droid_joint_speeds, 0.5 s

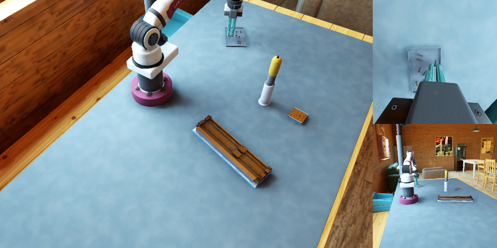R joints -80 61 64 -26 73 126, 108 484 36, 6 -12 -99, -90 -43 0, 6. Camera 606 -670 946, -33 51 -80, 84 55 0

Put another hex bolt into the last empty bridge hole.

[0.16, -0.44, 0.75, 0.19, -0.61, 0.18, 1.00]
